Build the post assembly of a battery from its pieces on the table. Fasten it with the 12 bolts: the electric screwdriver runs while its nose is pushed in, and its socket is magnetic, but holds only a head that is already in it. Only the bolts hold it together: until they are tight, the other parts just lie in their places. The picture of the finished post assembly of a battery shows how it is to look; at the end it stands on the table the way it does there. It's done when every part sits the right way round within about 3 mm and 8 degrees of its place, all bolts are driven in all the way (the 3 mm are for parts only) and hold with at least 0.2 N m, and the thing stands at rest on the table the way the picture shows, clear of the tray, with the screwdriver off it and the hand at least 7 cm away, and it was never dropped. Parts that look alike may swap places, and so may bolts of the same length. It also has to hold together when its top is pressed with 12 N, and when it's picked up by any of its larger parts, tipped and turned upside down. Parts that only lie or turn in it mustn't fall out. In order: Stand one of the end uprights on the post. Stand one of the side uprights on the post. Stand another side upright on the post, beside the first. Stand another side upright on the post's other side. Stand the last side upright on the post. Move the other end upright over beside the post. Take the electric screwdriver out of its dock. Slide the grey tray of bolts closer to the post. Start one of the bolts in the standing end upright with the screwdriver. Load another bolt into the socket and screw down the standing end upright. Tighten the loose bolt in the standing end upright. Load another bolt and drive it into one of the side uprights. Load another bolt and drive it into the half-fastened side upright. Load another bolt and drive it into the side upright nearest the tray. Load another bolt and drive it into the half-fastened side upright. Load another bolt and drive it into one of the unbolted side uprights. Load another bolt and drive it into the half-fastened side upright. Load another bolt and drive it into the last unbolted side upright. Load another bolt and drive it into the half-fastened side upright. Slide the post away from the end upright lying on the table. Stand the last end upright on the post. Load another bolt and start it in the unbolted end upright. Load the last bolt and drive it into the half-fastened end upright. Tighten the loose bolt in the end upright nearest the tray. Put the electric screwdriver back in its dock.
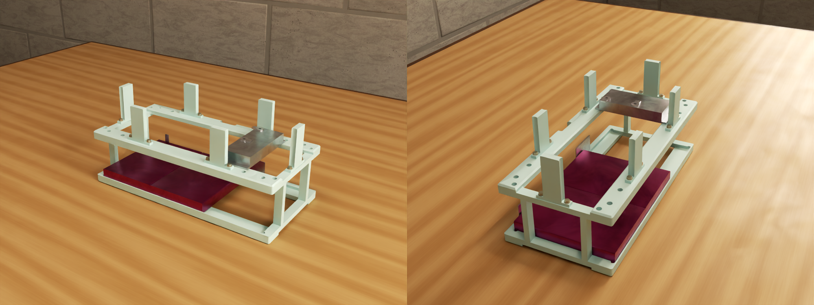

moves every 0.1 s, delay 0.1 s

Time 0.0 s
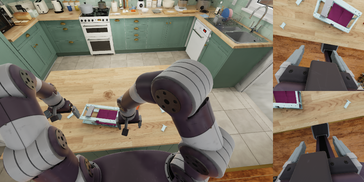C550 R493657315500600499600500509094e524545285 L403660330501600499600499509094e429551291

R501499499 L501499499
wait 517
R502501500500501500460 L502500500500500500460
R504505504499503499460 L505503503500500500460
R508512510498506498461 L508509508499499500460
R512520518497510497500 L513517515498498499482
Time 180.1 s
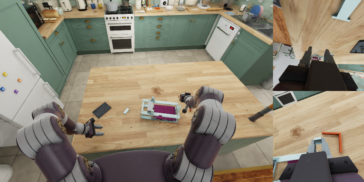C550 R597695398509564576599500488022e576600320 L438720333560577524463500593044e414609305

B499550500
B499543500
B500534501
B500524501
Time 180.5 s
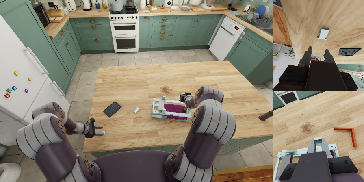C550 R598695398509564576599500488022e577600320 L438720333560577524463500593044e414609305

B500514500
hold
hold
hold
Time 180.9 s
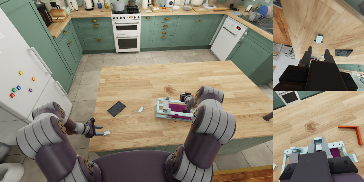C550 R598695398509564576599500488022e577600320 L439720333560577524463500593044e414609305

hold
hold
hold
hold
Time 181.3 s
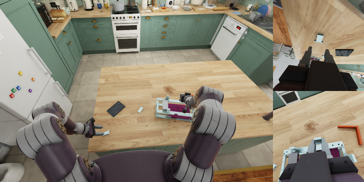C550 R597695398509564576599500488022e576600320 L438720333560577524463500593044e413609305

hold
hold
hold
hold
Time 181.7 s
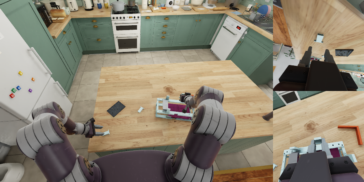C550 R597695398509564576599500488022e576600320 L438720333560577524463500593044e413609305

hold
L500502500
L501509501
L502515501
L502517502501501500500
L501514502
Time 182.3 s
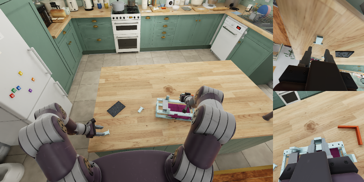C550 R597695398509564576599500488022e576600320 L438724334560577523463500593044e413613306

L501507500500500500500
hold
L500499499
hold
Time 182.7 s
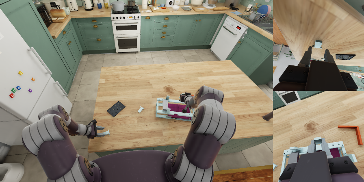C550 R597695398509564576599500488022e576600320 L439728334560576523464500593044e413617306

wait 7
R500499499500500500497
R500499499500500500497
R500499499500500500497
R500499499500500500497
R500499499500500500497
R500499499500500500497
R500499499500500500497 L500499499500500500497
R500499499500500500497 L500501498
R500499499500500500497 L501503497501500500497
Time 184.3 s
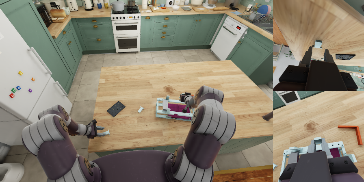C550 R597695398509565576599500488022e576600320 L439728334560576523464500593041e413617306

R499499499501500500497 L501504497
R499499499501500500497 L501504498500500500497
R500499499500500500497 L500504498
R500498499500500500497 L500503499
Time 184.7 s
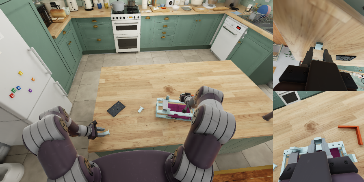C550 R597695398509564576599500488022e576600320 L439730334560576523464500593036e413619306

L500503499
R500499499 L500504499
L500503499
L500502499
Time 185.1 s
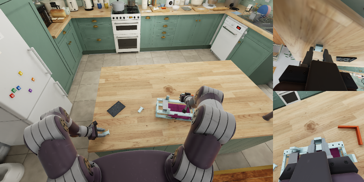C550 R597695398509564576599500488022e576600320 L439732333560576523464500593036e413621306

L500502499
hold
R500499499500500500497 L500500499
R500499499500500500497 L500500499
R500499499500500500497 L500501499
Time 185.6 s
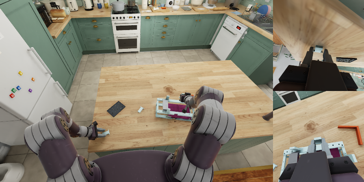C550 R597695398509564576599500488022e576600320 L439733333560576523464500593036e413622306

R500499499500500500497
R500499499500500500497 L500501500
R500499499500500500497
R500499499500500500497 L500501499
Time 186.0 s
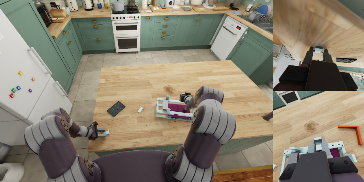C550 R597695398509564576599500488022e576600320 L439734333560576523464500593036e413623306

R500499499500500500497 L500499499
R500499499500500500497
R500499499500500500497
R500499499500500500497
R500499499500500500497
R500499499500500500497
R500499499500500500497
R499499499500500500497
R499499499501500500497 L500499499500500500497
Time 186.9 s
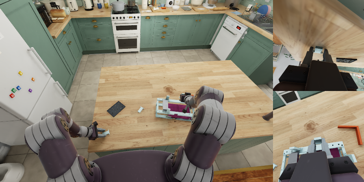C550 R597695398509565576599500488022e576600320 L439734333560576523464500593036e413623306

R500499499501500500497 L500499499500500500497
R501499499500500500497 L500500499500500500497
R500498499500500500497 L500500499500500500497
L500499499500500500497
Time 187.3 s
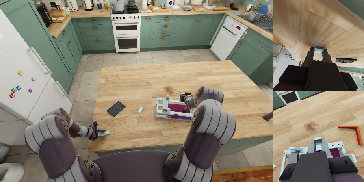C550 R597695398509564576599500488022e576600320 L439734333560576523464500593030e413623306

L500499499500500500497
R500499499 L500499499500500500497
L500499499500500500497
L500499500501500500497
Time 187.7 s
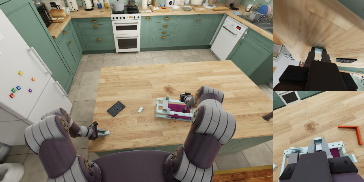C550 R597695398509564576599500488022e576600320 L439734333560576523464500593024e413622306

R500499499500500500497 L500499500501500500497
R500499499500500500497
R500499499500500500497 L500500499500500500497
R500499499500500500497 L500500499500500500497
R500499499500500500497 L500500499500500500497
R500499499500500500497 L500500499500500500497
R499499499500500500497 L500500499500500500497
R499499499500500500497 L500500499500500500497
R500499499500500500497 L500500499500500500497
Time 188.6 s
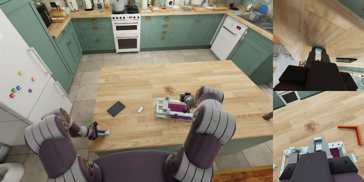C550 R597695398509564576599500488022e576600320 L439734333560576524464500593022e413623306

R500499499500500500497 L500500499500500500497
R500499499500500500497 L500500499500500500497
R500499499500500500497 L500500499500500500497
R500499499500500500497 L500500499500500500497
R500499499500500500497 L500500499500500500497
R500498499501500500497 L500500499500500500497
R500498499501500500497 L500500499500500500497
R499499499500500500497 L500500499500500500497
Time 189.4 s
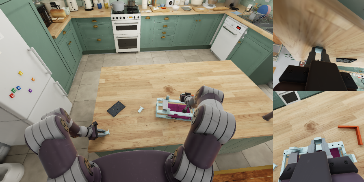C550 R597695398509564576599500488022e576600320 L439734333560576524464500593022e413623306

R499499499500500500497 L500500499500500500497
L500500499500500500497
R500499499500500500497 L500500499500500500497
R500499499500500500497 L500500499500500500497
R500499499500500500497 L500500499500500500497
R500499499500500500497 L500500499500500500497
R500499499500500500497 L500500499500500500497
R500499499500500500497 L500500499500500500497
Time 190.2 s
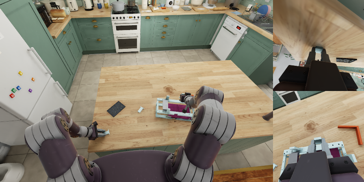C550 R597695398509565576599500488022e576600320 L439734333560576524464500593022e413623306

R500499499500500500497 L500500499500500500497
R499499499500500500497 L500500499500500500497
R499499499500500500497 L500500499500500500497
R500499499500500500497
R500499499500500500497 L500500499500500500497
R500499499500500500497 L500500499500500500497
R500498499500500500497 L500500499500500500497
R500498499501500500497 L500500499500500500497
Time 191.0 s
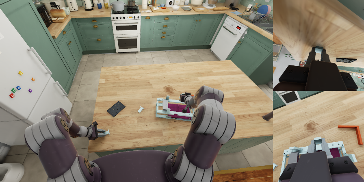C550 R597695398509565576599501488022e576600320 L439734333560576524464500593022e413623306

L500500499500500500497
R500499500500500500497 L500500499500500500497
R500499500500500500497 L500500499500500500497
R499499499500500500497 L500500499500500500497
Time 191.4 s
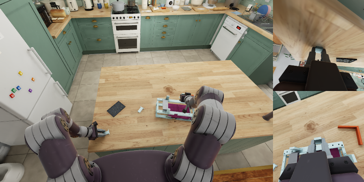C550 R597695399509564576599501488022e576600320 L439734333560576524464500593022e413623306

R499499498500500500497 L500500499500500500497
L500500499500500500497
R500499499 L500500499500500500497
L500500499500500500497
R500499499500500500497 L500500499500500500497
R500499499500500500497 L500500499500500500497
R500499499500500500497 L500500499500500500497
R500499499500500500497 L500500499500500500497
R500499499500500500497 L500500499500500500497
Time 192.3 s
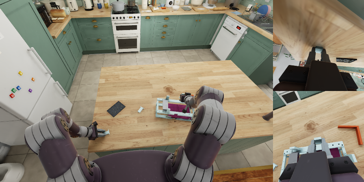C550 R597695398509565576599501488022e576600320 L439734333561576524464500593022e413623306

R500499499500500500497 L500500499500500500497
R500499499500500500497
R499499499500500500497
R499499499500500500497
R500499499500500500497
R500498499501500500497
R500498499501500500497
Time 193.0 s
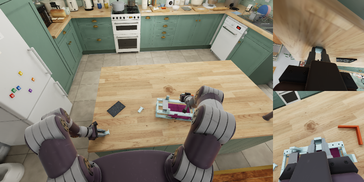C550 R597695398508565576599501488022e576600320 L439734333561576524464500593022e413623306

R500499500500500500497
R500499500500500500497
R499499499500500499497
R500499499500500499497
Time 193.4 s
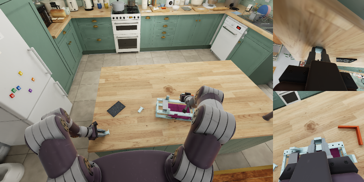C550 R597695398509564576599500488022e576600320 L439734333561576524464500593022e413623306

R500499499500500500500
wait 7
R500499499500500500497
R500499499500500500497
R499499499500500500497
R499499499500500500497
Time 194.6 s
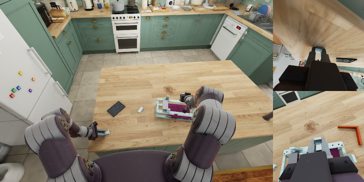C550 R597695398509564576599500488022e576600320 L439734333561576524464500593022e413623306

R500499499500500500497
R500499499500500500497
R500499499500500500497
R500499499500500500497
R500499499500500500497
R500499499501500500497
R500499499501500500497
R500499499500500500497
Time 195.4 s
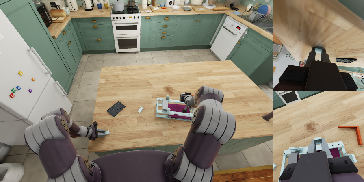C550 R597695398509564576599500488022e576600320 L439734333561576524464500593022e413623306

R499498499500500500497
hold
R500499499
hold
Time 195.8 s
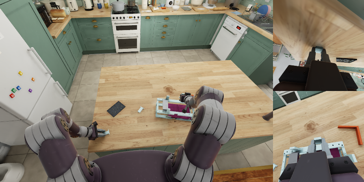C550 R597695398509564576599500488022e576600320 L439734333561576524464500593022e413623306

hold
R500499499500500500497
R499499499500500500497
R499499499500500500497
R500499499500500500497
R500499499500500500497
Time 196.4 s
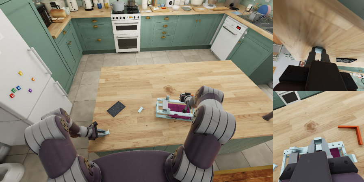C550 R597695398509564576599500488022e576600320 L439734333561576524464500593022e413623306

R500499499500500500497
R500499499500500500497
R500499499500500500497
R500499499500500500497
R500499499500500500497
R500499499500500500497
R500499499500500500497
R499499499500500500497
R499498499500500500497
R501500499501500500497 L500498499
R506507497 L500493499
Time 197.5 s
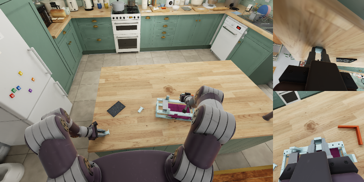C550 R597695398509565576599500488022e576599320 L439734333561576524464500593022e413623306

R511514495500501500497 L500487499500503502500
R513515495500501500497 L500481499501509507500
R512513495501501500497 L500479500501516513500
R506508496501500500497 L499484500501522517500
